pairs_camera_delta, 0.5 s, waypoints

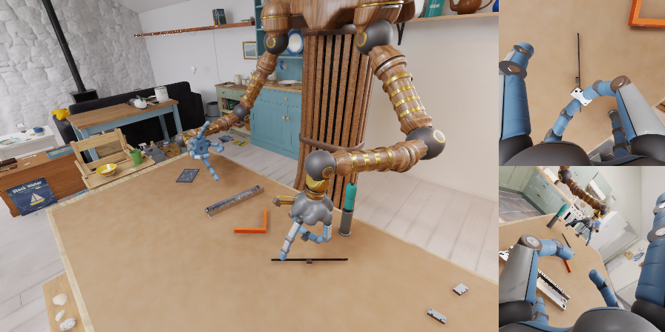R -163 -58 1143, 70 30 -64, -71 39 -59, 48, tips 0 -34 163, 146 0 158, 0 33 163, -145 0 158. L 192 233 811, 1 83 55, -66 -41 63, 12, tips 0 16 164, 118 0 176, 0 -16 163, -118 0 176. Base. Camera 737, -7 -87 -49

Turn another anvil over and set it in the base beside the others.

R: position x=+1 y=+0 z=+0 rotation rx=-0.1 ry=-0.7 rz=+0.6 grip=-1 thumb thumb_x=+0 thumb_y=+1 thumb_z=+0 index index_x=+0 index_y=+0 index_z=+0 middle middle_x=+0 middle_y=+0 middle_z=+0 ring ring_x=+0 ring_y=+0 ring_z=+0 | L: position x=-76 y=-62 z=+67 rotation rx=+13.4 ry=-8.1 rz=+10.8 grip=-12 thumb thumb_x=+0 thumb_y=-9 thumb_z=-8 index index_x=-2 index_y=+0 index_z=+1 middle middle_x=+0 middle_y=+15 middle_z=-10 ring ring_x=+0 ring_y=+0 ring_z=+0 | base forward=+0 left=+0 turn_left=+0.0
